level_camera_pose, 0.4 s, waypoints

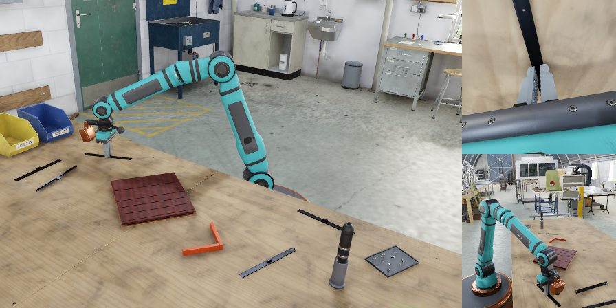R -533 840 1726, 0 100 0, -15 0 -99, 7. Base. Camera 858, 2 43 90, 100 -5 0
R367710682500600500485500401007 B500500500

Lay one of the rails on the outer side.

R367704681500600500485500401000
